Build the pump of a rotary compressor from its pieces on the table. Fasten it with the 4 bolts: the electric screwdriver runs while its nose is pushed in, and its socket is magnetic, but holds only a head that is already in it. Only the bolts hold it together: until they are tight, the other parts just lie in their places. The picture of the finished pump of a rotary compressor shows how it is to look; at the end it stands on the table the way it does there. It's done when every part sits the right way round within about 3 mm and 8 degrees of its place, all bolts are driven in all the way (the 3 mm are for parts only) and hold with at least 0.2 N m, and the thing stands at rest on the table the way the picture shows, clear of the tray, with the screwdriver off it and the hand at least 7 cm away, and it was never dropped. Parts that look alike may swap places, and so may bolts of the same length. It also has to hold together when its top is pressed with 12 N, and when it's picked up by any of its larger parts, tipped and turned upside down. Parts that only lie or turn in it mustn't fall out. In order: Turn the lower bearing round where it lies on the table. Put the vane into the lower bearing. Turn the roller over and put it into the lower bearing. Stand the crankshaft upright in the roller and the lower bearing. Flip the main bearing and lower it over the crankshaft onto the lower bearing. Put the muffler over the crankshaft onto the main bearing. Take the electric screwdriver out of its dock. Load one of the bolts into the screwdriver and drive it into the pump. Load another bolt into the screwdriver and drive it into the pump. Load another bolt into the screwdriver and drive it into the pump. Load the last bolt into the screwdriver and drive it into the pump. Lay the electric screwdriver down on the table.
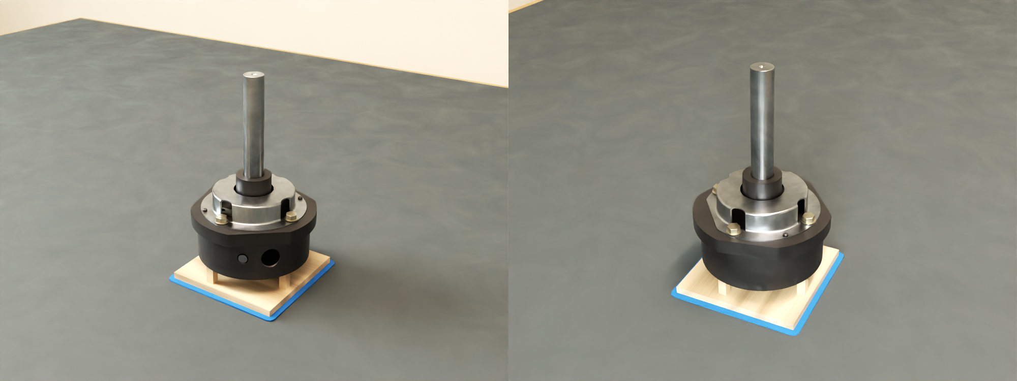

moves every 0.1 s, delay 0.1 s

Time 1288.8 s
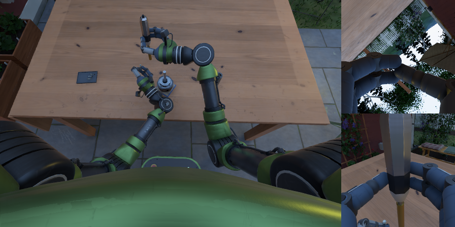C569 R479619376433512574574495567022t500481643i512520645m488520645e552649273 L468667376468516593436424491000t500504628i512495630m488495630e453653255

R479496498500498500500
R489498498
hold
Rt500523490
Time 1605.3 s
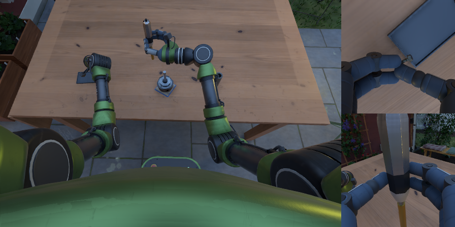C569 R475627382432509573573496568022t500481644i512520646m488520645e545648274 L395695385472595515429469564000t500504627i512495630m488495630e438648279

R475479479 L563480479511517523500t500499500
R484486482498499501500i500480493 L563481479511517522500t500498499i500503499m500502499
R491492487 L562481479511518522500i500502499
L561481480511518522500t500499500
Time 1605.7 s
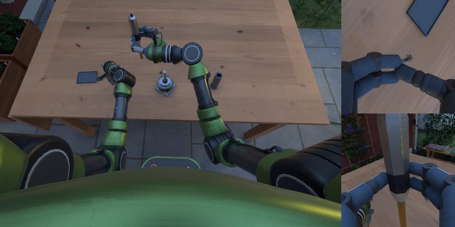C569 R473620377432510573573498568022t500481644i512520646m488520645e550648275 L424688380452581533454444569000t500504628i512495630m488495630e451652262

R499498496500500501500i500480492 L561480481511518523500
L561479482511519523500
L560478485512520523500
L558476489513521524500
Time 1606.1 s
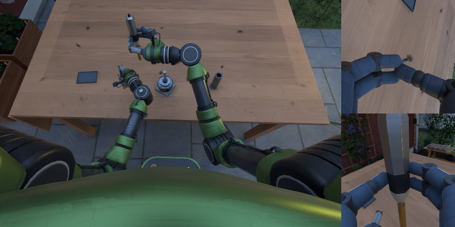C569 R472619376432510572573499569022t500481644i512520646m488520645e550648274 L446680373442559556489426567000t500504628i512495630m488496630e449653248

L556474496513521524500
L552472504512521525500
L545474510511519523500
L536477513509517520500
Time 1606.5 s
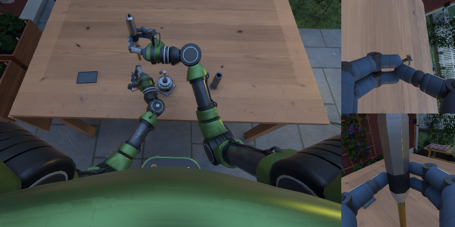C569 R472619376432510572573499569022t500481644i512520646m488520645e550648274 L464671373444533576526420554000t500504628i512495630m488496630e448653247

L526482513507513516500
L517487511504509512500
L509492508502505507500
L504496504501503504500
